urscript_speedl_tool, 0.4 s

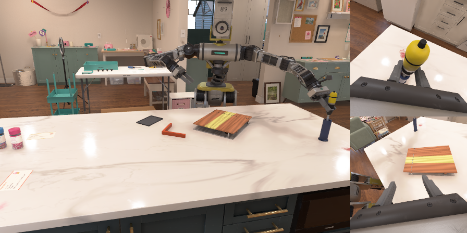R 105 338 1597, 77 59 -24, -30 0 -95, 69. L 796 382 1221, 36 63 -69, -89 0 -46, 31. Base. Camera 559, 1 34 94, 100 -2 0

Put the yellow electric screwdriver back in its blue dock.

speedl(in_tool([0.000, 0.000, 0.000, 0.00, 0.00, 0.00]), a=5) # right
rq_move(93) # right
speedl(in_tool([-0.054, -0.001, 0.044, 0.00, 0.00, 0.00]), a=5) # left
rq_move(205) # left
set_base([0.000, 0.000, 0.000])
